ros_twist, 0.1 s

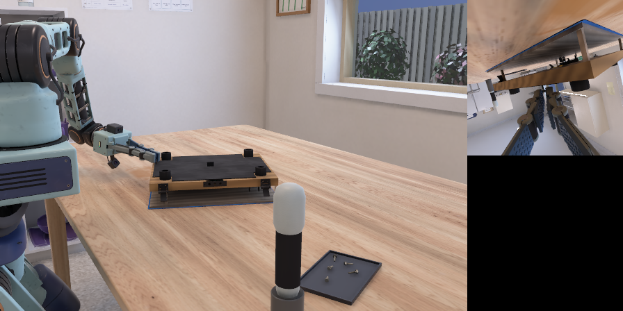R 370 298 82, 45 -88 -16, 89 45 0, 6. Base. Camera -43 -867 375, 48 84 -24, 87 -50 -1

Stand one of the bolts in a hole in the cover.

twist: {linear: {x: 0.000, y: 0.000, z: 0.000}, angular: {x: 0.00, y: 0.00, z: 0.00}}
gripper: {position: 0.005}
cmd_vel: {linear: {x: 0.000, y: 0.000}, angular: {z: 0.00}}
